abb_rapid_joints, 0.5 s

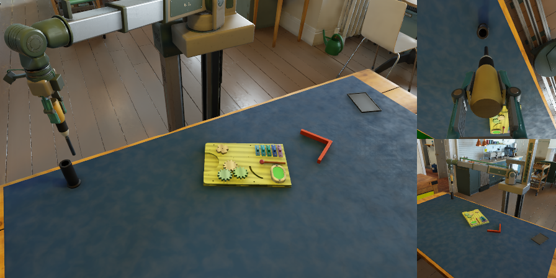R joints 58 98 174 174 0 -99 -119, 471 -679 310, 0 1 -100, -87 49 1, 34. Torso joints 693. Base. Camera 1320 -602 872, -66 33 -67, 45 90 0
MoveAbsJ [58.3,98.2,174.4,174.4,0.2,-98.6,-119.1], vmax, fine, tool0;
g_MoveTo 34.1;
Set_torso [693.4];
Set_base [0.0,0.0,0.0];

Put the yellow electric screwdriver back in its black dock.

MoveAbsJ [60.4,97.0,185.7,185.7,0.2,-97.1,-130.3], vmax, fine, tool0;
g_MoveTo 24.5;
Set_base [0.0,0.2,0.0];
